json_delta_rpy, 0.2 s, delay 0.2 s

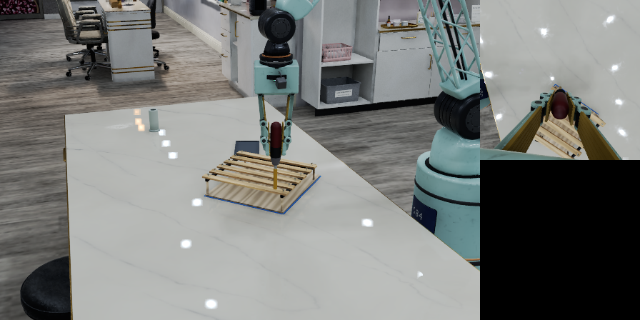R 622 -54 220, 0 1 -100, 95 -32 0, 32. Base. Camera 1163 1347 786, -27 -88 -38, -95 30 -1

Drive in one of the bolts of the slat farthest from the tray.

{"arm": {"position": {"x": -6.5, "y": -3.3, "z": -0.9}, "grip": 0.08}}
